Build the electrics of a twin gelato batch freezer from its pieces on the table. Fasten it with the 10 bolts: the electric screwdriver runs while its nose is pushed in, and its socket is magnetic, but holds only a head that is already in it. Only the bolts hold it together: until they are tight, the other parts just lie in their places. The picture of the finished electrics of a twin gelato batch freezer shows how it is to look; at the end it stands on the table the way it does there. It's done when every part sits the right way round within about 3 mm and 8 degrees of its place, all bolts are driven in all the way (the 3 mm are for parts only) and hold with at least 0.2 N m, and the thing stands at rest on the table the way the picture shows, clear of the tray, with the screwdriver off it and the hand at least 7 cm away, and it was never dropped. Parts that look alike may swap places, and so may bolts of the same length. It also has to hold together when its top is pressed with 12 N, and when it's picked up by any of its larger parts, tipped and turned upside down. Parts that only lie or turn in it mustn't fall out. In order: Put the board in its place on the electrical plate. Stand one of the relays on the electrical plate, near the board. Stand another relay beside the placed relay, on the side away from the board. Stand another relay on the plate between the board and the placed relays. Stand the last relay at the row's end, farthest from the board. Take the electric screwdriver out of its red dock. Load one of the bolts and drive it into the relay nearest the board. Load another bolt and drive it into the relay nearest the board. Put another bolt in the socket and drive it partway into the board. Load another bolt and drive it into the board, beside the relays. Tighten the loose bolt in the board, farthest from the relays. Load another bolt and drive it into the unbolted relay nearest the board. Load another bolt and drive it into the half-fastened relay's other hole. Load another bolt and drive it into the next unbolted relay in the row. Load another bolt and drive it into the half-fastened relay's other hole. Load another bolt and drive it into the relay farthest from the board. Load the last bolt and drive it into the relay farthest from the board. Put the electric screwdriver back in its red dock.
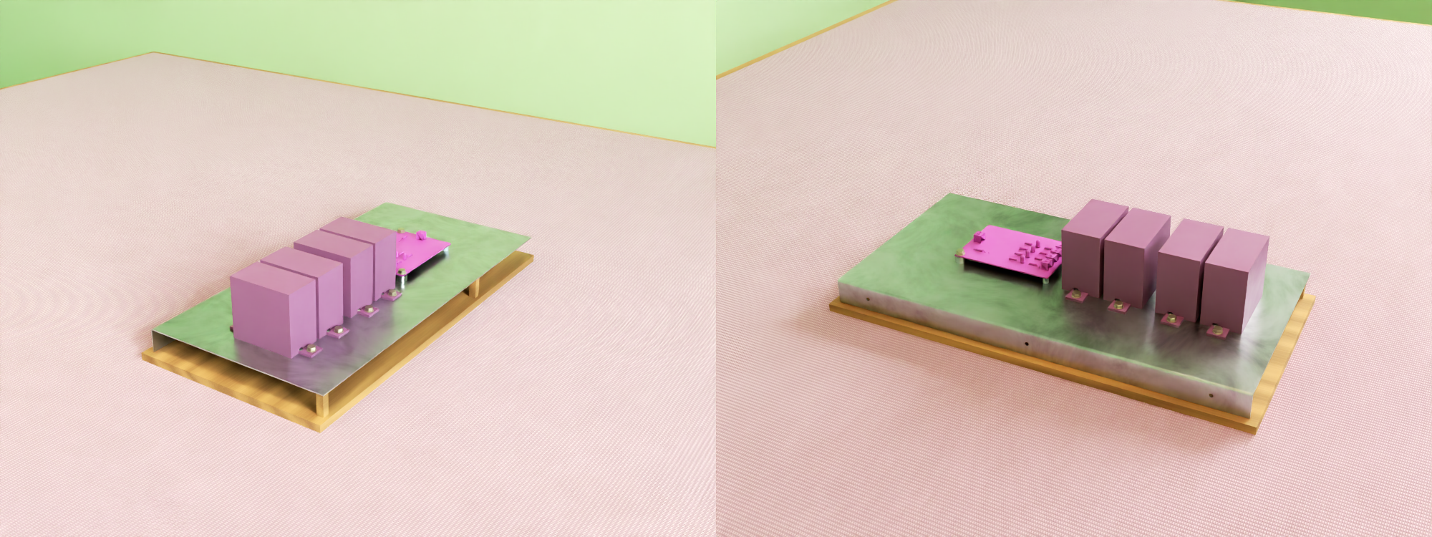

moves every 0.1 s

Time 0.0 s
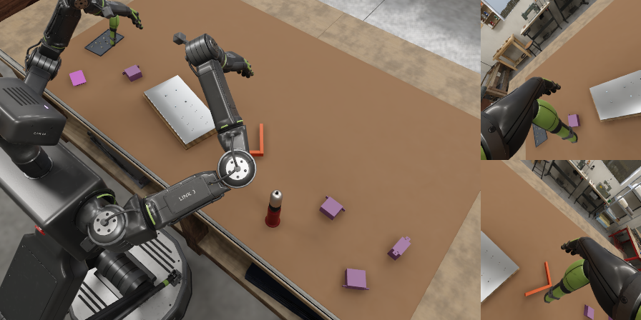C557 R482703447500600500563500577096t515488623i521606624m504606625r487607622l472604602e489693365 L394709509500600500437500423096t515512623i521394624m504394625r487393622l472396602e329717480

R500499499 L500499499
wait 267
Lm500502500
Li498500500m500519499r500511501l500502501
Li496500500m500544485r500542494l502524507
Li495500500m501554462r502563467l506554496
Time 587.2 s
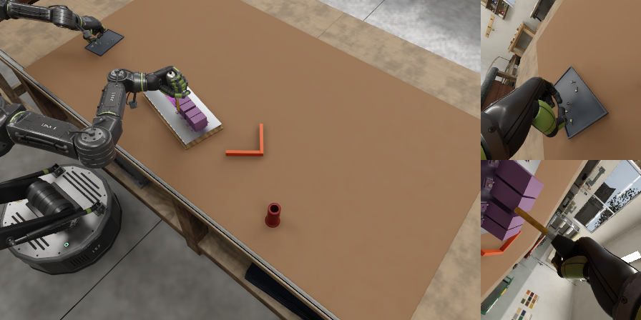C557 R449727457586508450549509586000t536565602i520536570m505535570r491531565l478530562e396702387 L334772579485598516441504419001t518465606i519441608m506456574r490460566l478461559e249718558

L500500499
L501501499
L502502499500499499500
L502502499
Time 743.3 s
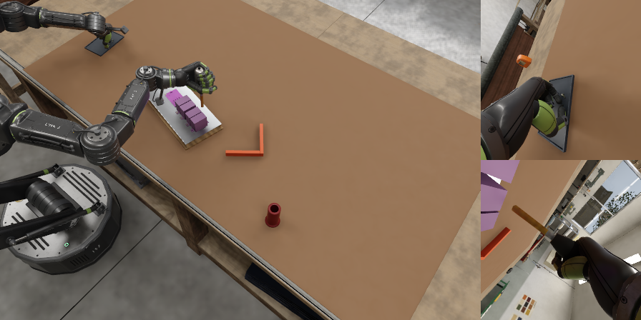C557 R471725462588507453547510588000t535564603i520536570m506535570r491531564l478531561e397706392 L345777576479598503506504400001t518465606i518442607m506456574r490460566l479461560e280719545

Rt499502499m499508489 L498502499
Rt499502499r499511491 L498502500
L498503500i500500501
L499499500t500500501
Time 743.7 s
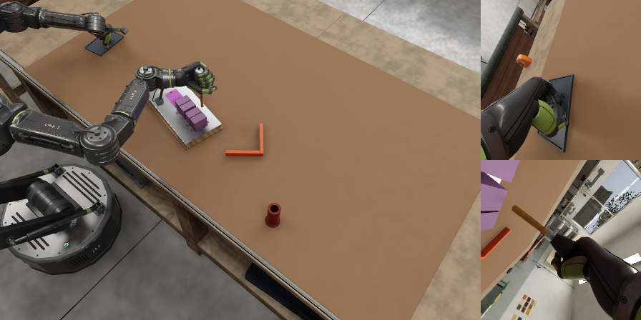C557 R471725462588507453547509588000t535563603i520536570m505535570r491531564l478531561e397706392 L345777576479598503506504400000t517464606i519442607m506456574r490460566l479461560e280719545

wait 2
Ri501508486
Rm500508488 Li499499501
hold
Rl501509490
L497500501
hold
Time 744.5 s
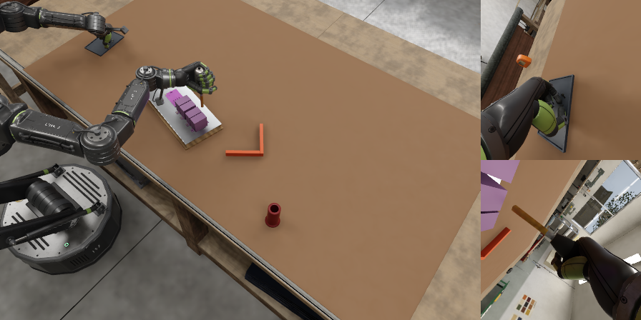C557 R471725462588507453547510588000t535563603i520536570m505535570r491531565l478531561e397706392 L345777576479598503506504400000t517464606i518442608m506456574r490460566l479461560e280719545

L498502502
L498504502i499498501
Lt500501500
Ri500508486 Lt500498500i500502501
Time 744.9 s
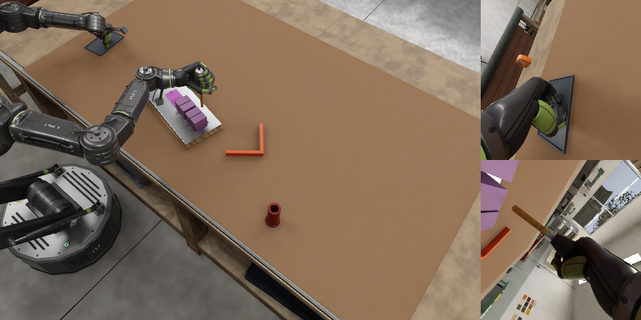C557 R471725462588507453547509588000t535563603i520536570m505535570r491531565l478531561e397706392 L345777577479598503506504400000t517464606i518442607m506456574r490460566l479461560e280719545

Rr499510490 Lt500496501i500504501
Rt499503498
Lt500497501i500504501
Rt499504498l501509489 Lt500497500i500504500
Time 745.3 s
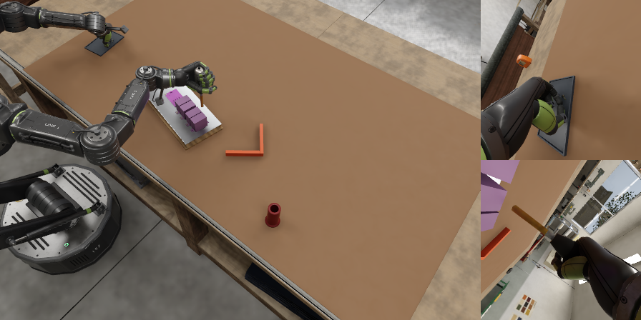C557 R471725462588507453547510588000t535563603i519536570m505535570r491531564l478531561e397706392 L345777577479598503506505400000t517460606i519446607m506456574r490460566l479461560e280719545

Lt500500499i500501500
Rt498504498i501507486 Lt501498498i501503498m500500498r500500498l500499498
Rt498504497 Lt501497498m500500497r500500497l501500497
Rt498505497 Lm500500497r500500497l501499497
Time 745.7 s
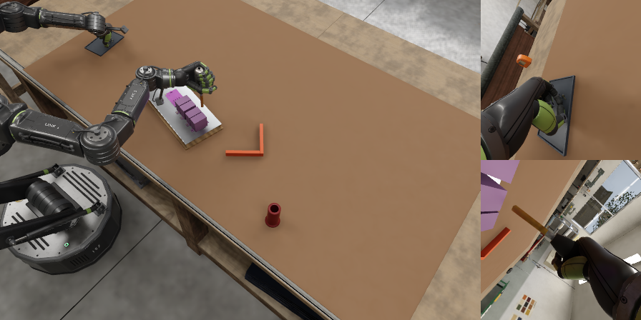C557 R471725462588507453547510588000t535564603i520536570m505535570r491531564l478531561e397706392 L345777577479598503506504400000t518460606i519446607m506456572r490460564l479461558e280719545

Rt498505497 Lm500500497r500500497l501499497
Rt498505497 Lm500500497r500500497
Lm500500497r500500497l500500498
Lm500500497r500500497l500500498
Rt498505497 Lm500500497l500500498
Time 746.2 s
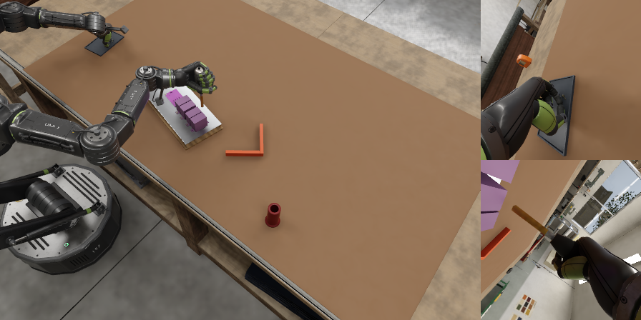C557 R471725462588507453547510588000t535564602i520536570m505535570r491531564l478531561e397706392 L345777577479598503506505400000t518460606i519446607m506456567r490460560l479460554e280719545

Rt498506496 Lm500500497r500499497l500499498
Ri502507486 Lm500500497l500499498
Lm500499498
Rt498505497r499511491 Lm500499498r500499499l500499499
Rt499502499
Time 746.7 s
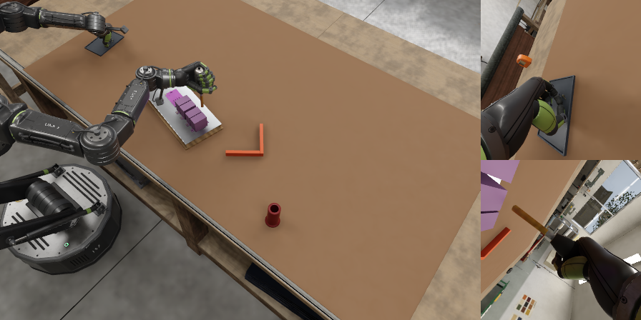C557 R471725462588507453547510588000t535565602i520536570m505535570r491531564l478531561e397706392 L345777577479598503506505400000t518460606i519446607m506455563r490459557l478459551e280719545

Rt499501500 Lr500498499
hold
Rt499502499
hold
hold
Ri501508486
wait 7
Ri500508486m499508487
hold
hold
Rt499503498
hold
Rt499504498
Ri501507486 Lt501496498i500504499
Rt498504498m500508488 L499501499
L498500499
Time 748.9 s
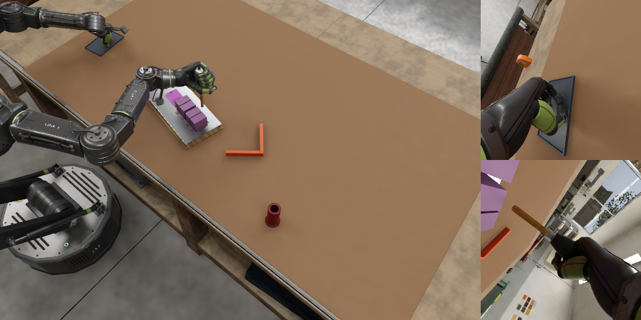C557 R471725462588507453547510588000t535564603i520536570m505535570r491531564l478531561e397706392 L345777577479598503506504400000t518460606i519446607m506455562r490457556l478458551e280719545

Rt498505497 L498498499
L498495499
L497493499i501504498
Rt498505497r499510490 L494493501500499500500t500495498
